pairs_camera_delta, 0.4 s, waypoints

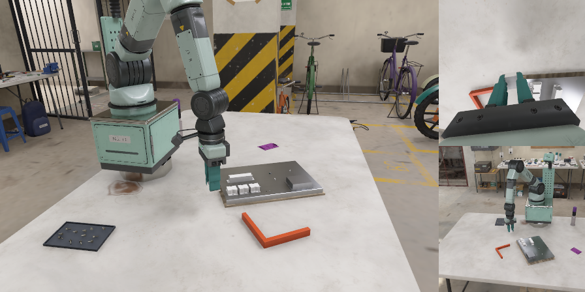R -18 101 835, 2 93 37, -30 -35 89, 23. Camera 1271, -2 -93 -37

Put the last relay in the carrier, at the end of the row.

position x=+134 y=-13 z=+94 rotation rx=+0.1 ry=+5.1 rz=+1.9 grip=-4
